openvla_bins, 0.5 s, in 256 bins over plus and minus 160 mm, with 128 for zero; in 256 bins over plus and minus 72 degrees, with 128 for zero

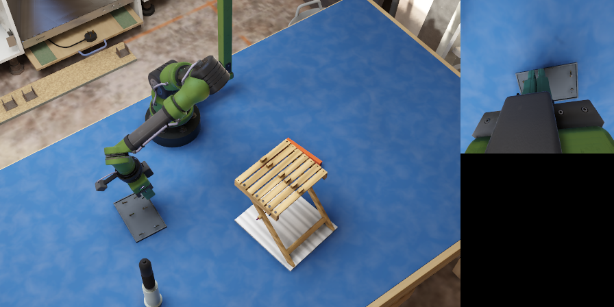R -230 109 1825, 25 48 84, 52 67 -53, 6. Camera 1605, 0 -59 -81

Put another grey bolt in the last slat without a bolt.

206 121 75 140 176 110 0
